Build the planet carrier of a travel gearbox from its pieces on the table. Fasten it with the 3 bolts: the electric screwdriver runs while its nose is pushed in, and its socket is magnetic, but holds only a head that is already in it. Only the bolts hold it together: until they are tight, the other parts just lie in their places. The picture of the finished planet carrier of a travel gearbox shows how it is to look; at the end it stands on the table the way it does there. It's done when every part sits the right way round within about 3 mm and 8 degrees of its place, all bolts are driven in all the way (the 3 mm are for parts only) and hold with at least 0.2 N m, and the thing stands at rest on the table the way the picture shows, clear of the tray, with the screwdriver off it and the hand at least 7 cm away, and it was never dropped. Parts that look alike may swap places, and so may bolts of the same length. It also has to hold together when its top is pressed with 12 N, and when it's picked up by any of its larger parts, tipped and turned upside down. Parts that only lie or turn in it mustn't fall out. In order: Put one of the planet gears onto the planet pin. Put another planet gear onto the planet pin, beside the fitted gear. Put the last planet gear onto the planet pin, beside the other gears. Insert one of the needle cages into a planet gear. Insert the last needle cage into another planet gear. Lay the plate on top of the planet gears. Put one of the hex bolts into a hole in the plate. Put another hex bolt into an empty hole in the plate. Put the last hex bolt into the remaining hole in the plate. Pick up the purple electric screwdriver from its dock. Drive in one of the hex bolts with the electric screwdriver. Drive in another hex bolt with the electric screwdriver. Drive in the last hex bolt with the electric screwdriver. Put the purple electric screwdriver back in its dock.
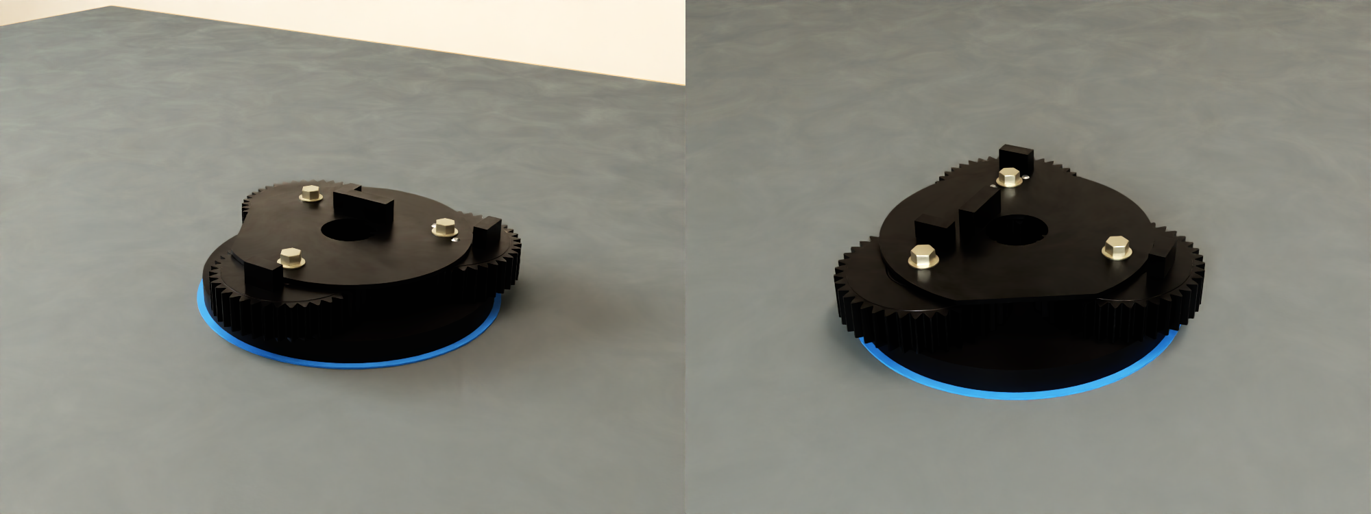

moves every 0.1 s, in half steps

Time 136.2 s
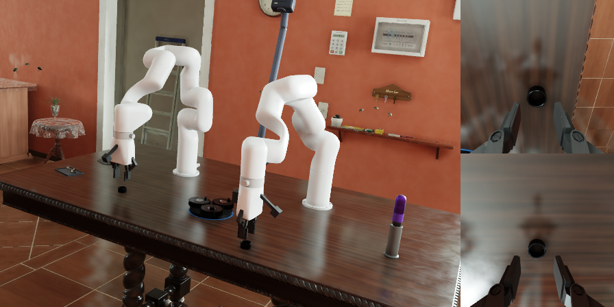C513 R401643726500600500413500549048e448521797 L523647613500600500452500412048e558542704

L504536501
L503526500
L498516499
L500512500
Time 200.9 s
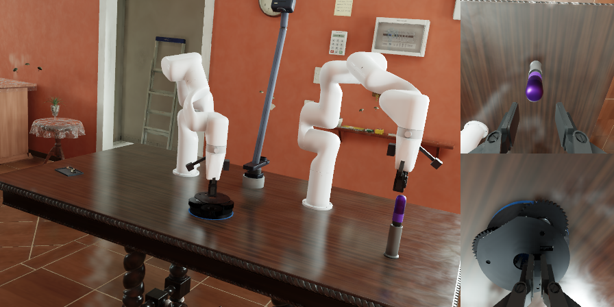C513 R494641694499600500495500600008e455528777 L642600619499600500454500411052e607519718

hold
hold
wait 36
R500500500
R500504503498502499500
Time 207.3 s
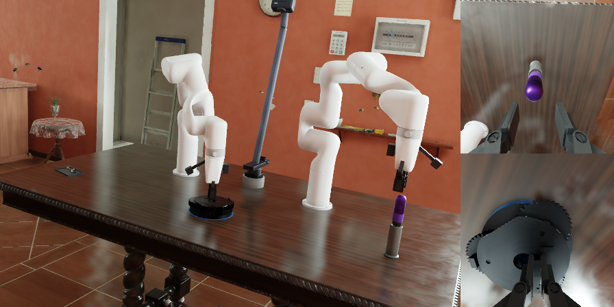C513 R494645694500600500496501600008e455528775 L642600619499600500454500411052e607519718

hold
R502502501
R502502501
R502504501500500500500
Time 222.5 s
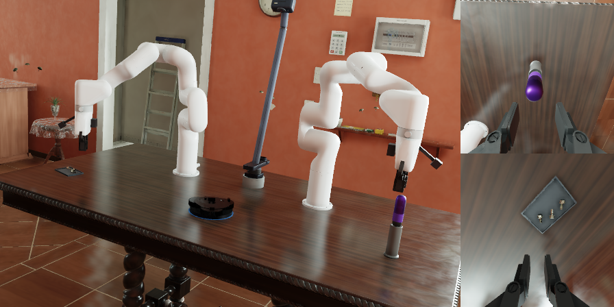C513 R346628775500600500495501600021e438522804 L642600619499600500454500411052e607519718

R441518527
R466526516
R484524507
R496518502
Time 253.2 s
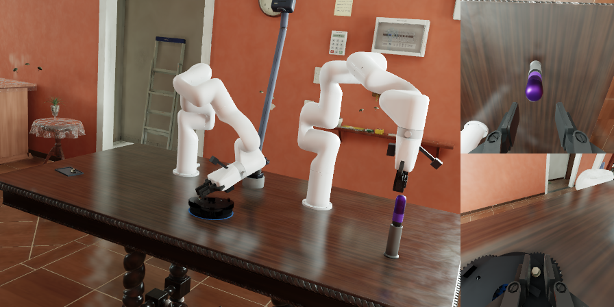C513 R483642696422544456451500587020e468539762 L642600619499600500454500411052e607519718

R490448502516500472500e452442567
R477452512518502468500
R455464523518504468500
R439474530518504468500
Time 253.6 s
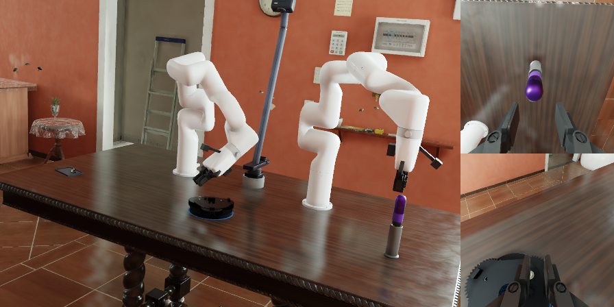C513 R480632698432562461452501588020e459526780 L642600619499600500454500411052e607520718

R420494540520504470500
R411502545517506470500
R401510551516506472500
R398508548514506473500
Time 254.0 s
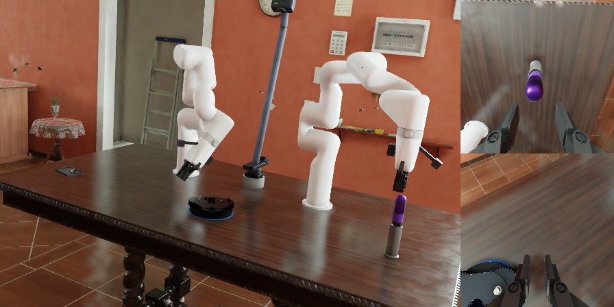C513 R461632708447580473455500589020e467519804 L642600619499600500454500411052e607520718

R401506548513506472500
R404504548513506472500
R401504551512506473500
R403506552510506475500
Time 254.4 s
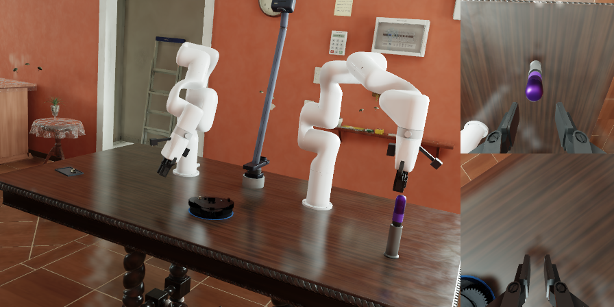C513 R440632719463591483459500591020e471519814 L642600619499600500454500411052e607520718

R403506552509506476500
R403506552509506479500
R405506549510506482500
R405506549508506484500
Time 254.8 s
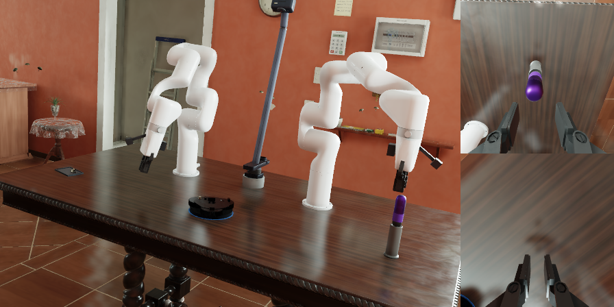C513 R422633728476596489463501593020e467518816 L642600619499600500454500411052e607519718

R402506549506506484500
R405504546506506484500
R401504551506506487500
R398502551505506491500
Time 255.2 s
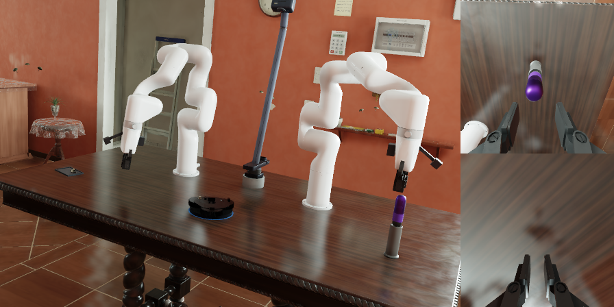C513 R402635739488599495467501594020e460518813 L642600619499600500454500411052e607519718

R400506552505506491500
R400506549504506493500
R402506549502506494500
R403508552501506496500
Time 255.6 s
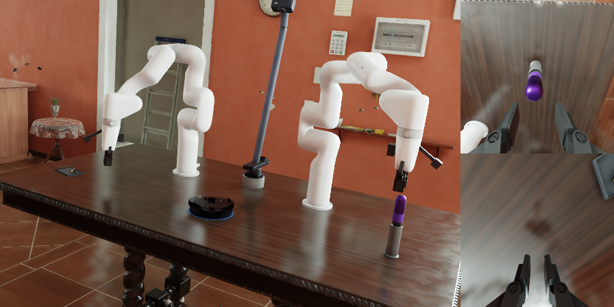C513 R378636752495600498471501596020e451519807 L642600619499600500454500411052e607519718

R407508550503506497500
R403508552503506497500
R405504546500504497500
R405504546501506498500
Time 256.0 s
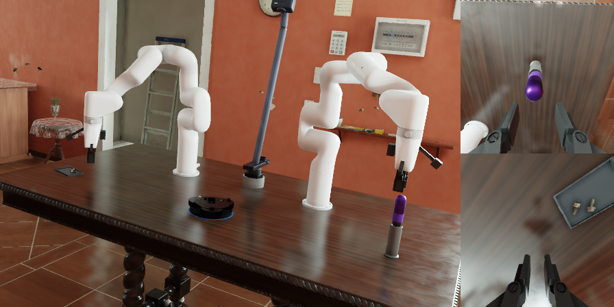C513 R357637763498600499475501597020e441522801 L642600619499600500454500411052e607519718

R409502541501506498500
R409502544501506498500
R420512540500504497500
R440526526500502497500
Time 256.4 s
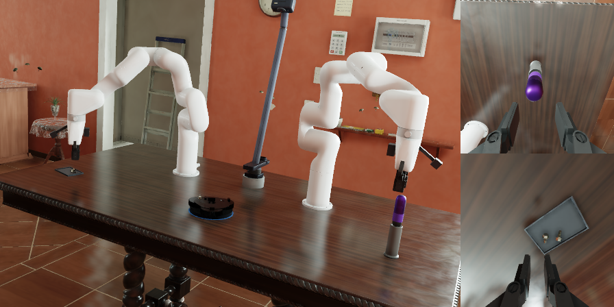C513 R338638772499600499479501598020e429527797 L642600619499600500454500411052e607519718

R462534518500502500500
R481530508
R494522501
R501516498
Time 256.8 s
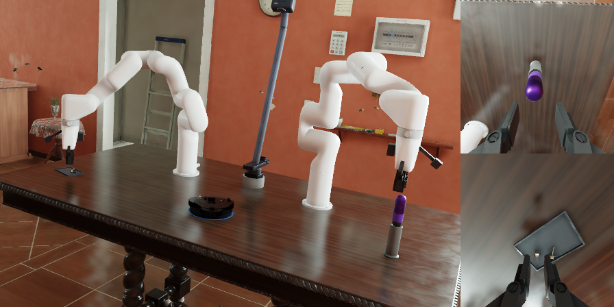C513 R333645774500600499480501598020e423531795 L642600619499600500454500411052e607519718

hold
hold
hold
hold
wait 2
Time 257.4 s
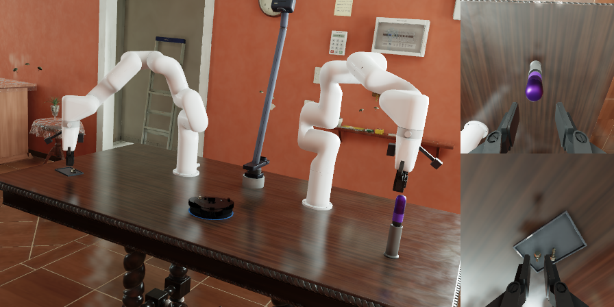C513 R333646774499600499480500598020e423531794 L642600619499600500454500411052e607519718

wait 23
R500502500
R498510499
R500518500500502500500
R500528500
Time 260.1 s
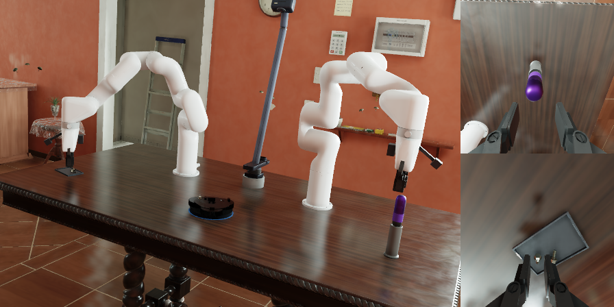C513 R333648774500600499480500598020e422532794 L642600619499600500454500411052e607519718

R500532500500502500500
R503532500
R500522500
R497512500
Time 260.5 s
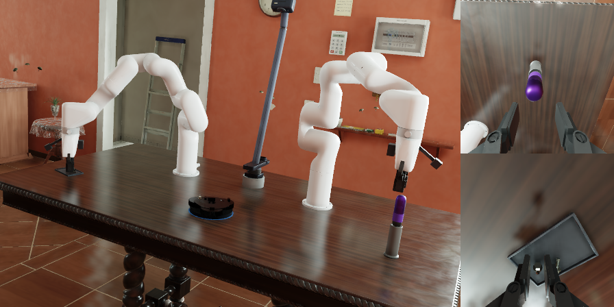C513 R333653774500600500481500598020e419534793 L642600619499600500454500411052e607519718

R500508500
hold
hold
R500500500500500500480
R500500500
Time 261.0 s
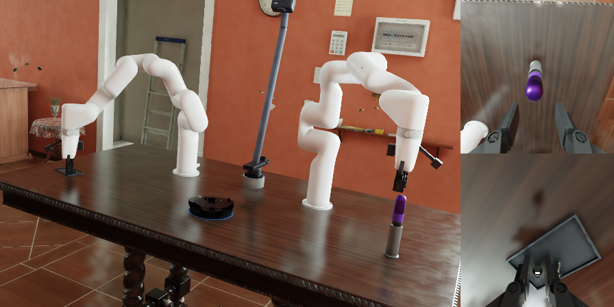C513 R333655774500600500481500598020e418534792 L642600619499600500454500411052e607519718

hold
hold
hold
hold
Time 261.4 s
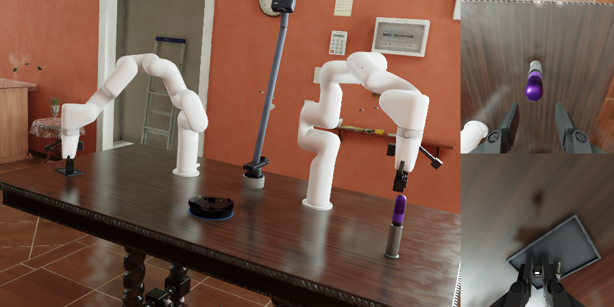C513 R333655774500600500481500598014e418534792 L642600619499600500454500411052e607519718

hold
hold
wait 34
R500498500
R500488500
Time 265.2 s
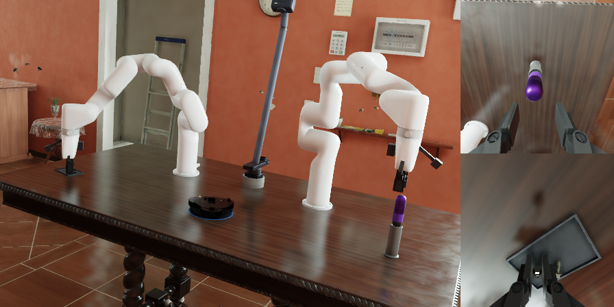C513 R333654774500600500481500598014e418534792 L642600619499600500454500411052e607519718

R500472500
R500452500
R507442498
R519432490500500503500
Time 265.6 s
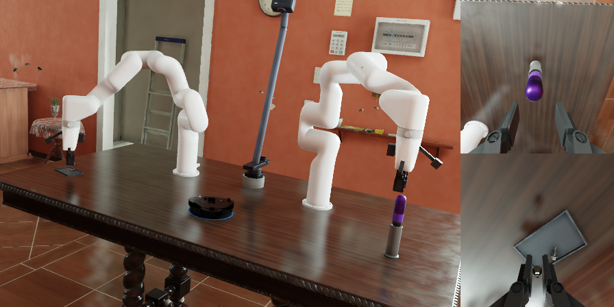C513 R334644774499600499481501598014e423531794 L642600619499600500454500411052e607519718

R537438484499502504500
R557452475499502507500
R575470469500502510500
R587486460498502512500
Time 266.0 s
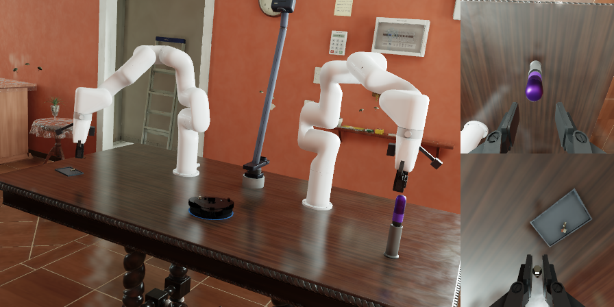C513 R347635768492600499482500598014e436523799 L642600619499600500454500411052e607519718

R591494459497502513500
R598496457497502513500
R602500455498502512500
R598498457497504513500
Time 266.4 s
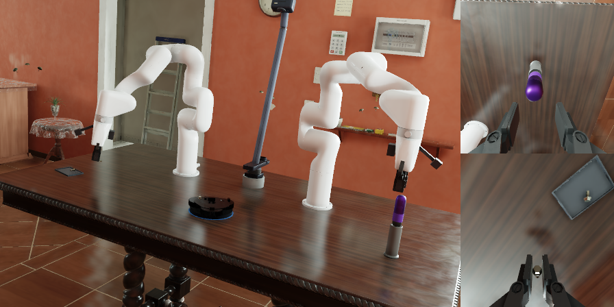C513 R368634758483598497485500599014e451519808 L642600619499600500454500411052e607519718

R593498457497504513500
R591500459497504513500
R593502460498502512500
R591500461498502512500
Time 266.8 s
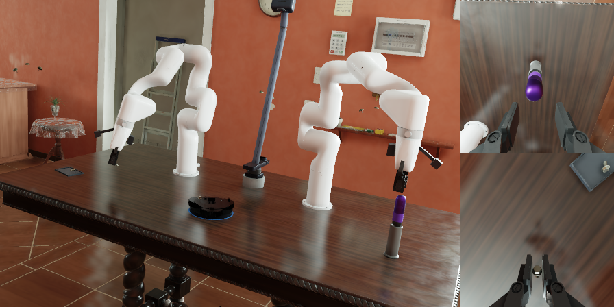C513 R388634749473596496487500599014e461518815 L642600619499600500454500411052e607519718

R591496459499502514500
R594496458499504514500
R597494458498504512500
R597494458498504512500
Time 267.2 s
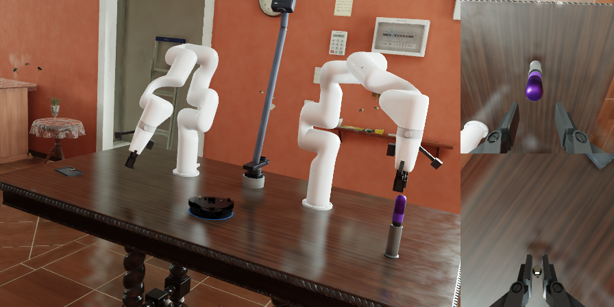C513 R408633740463593495489501599014e469519819 L642600619499600500454500411052e607519718

R597496458500502513500
R597498458500502513500
R593496457499504514500
R593496457500504513500
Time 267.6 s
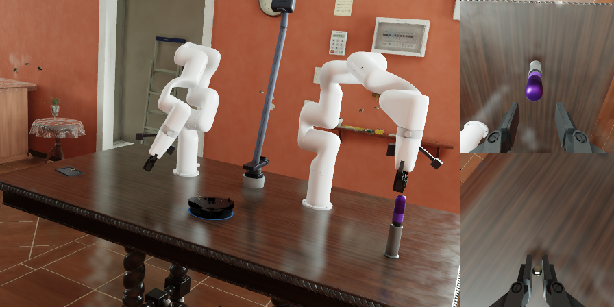C513 R428632731453588496492500600014e472519819 L642600619499600500454500411052e607519718

R596496460500502513500
R595494457500502513500
R599496455499502514500
R598496457499504514500
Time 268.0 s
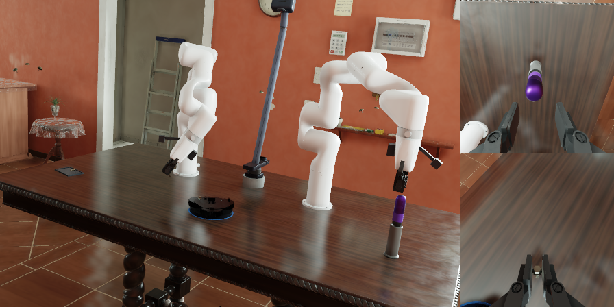C513 R446632723446584496493500600014e470519811 L642600619499600500454500411052e607519718

R597498458500504513500
R598496457500504513500
R593494460500502516500
R596494460500502516500
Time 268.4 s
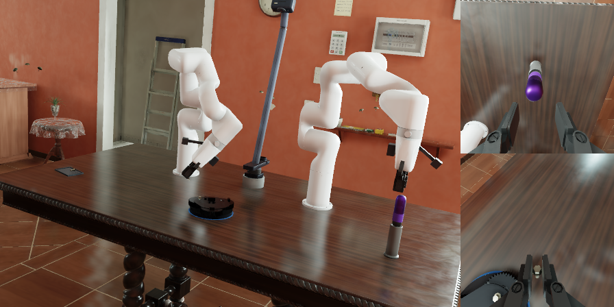C513 R467631714438579497496500600014e460521791 L642600619499600500454500411052e607519718

R593496460500504516500
R594498458500504516500
R596500460500502516500
R594500461499502514500e553570414
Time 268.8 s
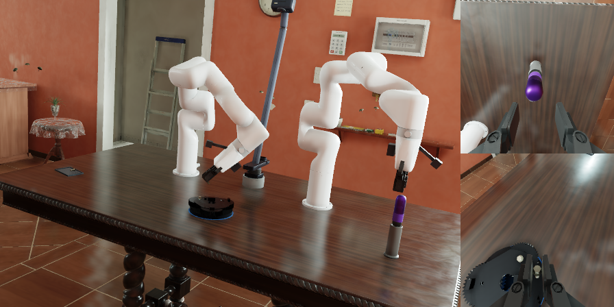C513 R490630704430571499499500600014e463533768 L642600619499600500454500411052e607519718

R587504463500502516500
R570514469500502518500
R555526478499500520500
R534536484498500524500
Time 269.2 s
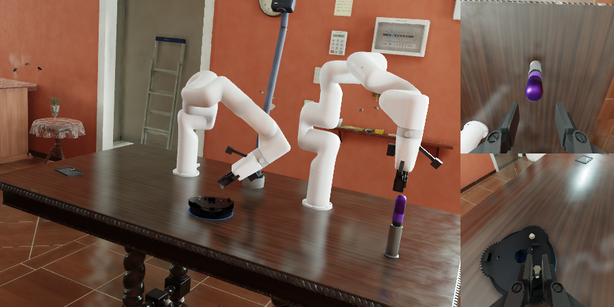C513 R504633698421561501500500600014e477548755 L642600619499600500454500411052e607519718

R519540490498498524500
R504536495500498518500
R501526498500498513500
R500514497
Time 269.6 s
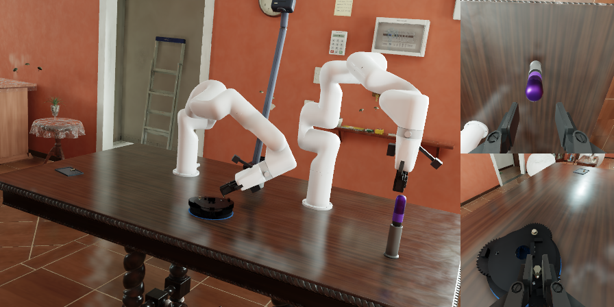C513 R505640697414551500500500600014e486558752 L642600619499600500454500411052e607519718

R501510498500500503500
hold
hold
hold
hold
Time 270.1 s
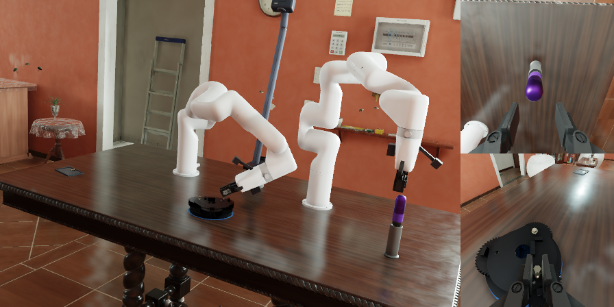C513 R505641696413550500500500600014e487559752 L642600619499600500454500411052e607519718

hold
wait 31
R499506502
R499508502
R497510500
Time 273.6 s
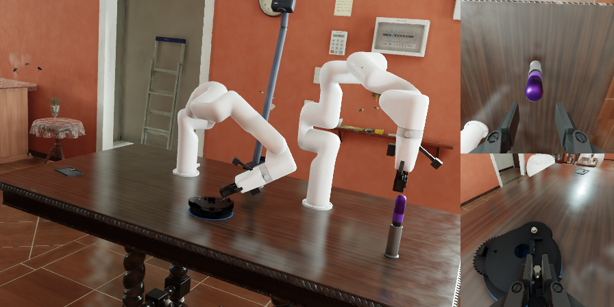C513 R505642697413550500500500600014e487559752 L642600619499600500454500411052e607519718

R498506499498500499500
R500506500
R500504500
hold
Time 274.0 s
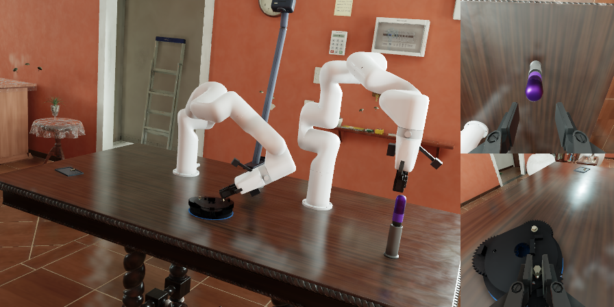C513 R505643696414551500500500600014e487560751 L642600619499600500454500411052e607519718

R499502502
R496502502
R496504502
R496504502500500503500
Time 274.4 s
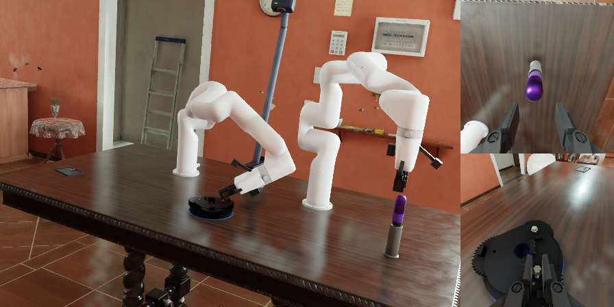C513 R504643696414551500500501600014e486559751 L642600619499600500454500411052e607519718

R496504502501500506500
R497504500500500513500
R499504502502500517500
R502504501500500518500
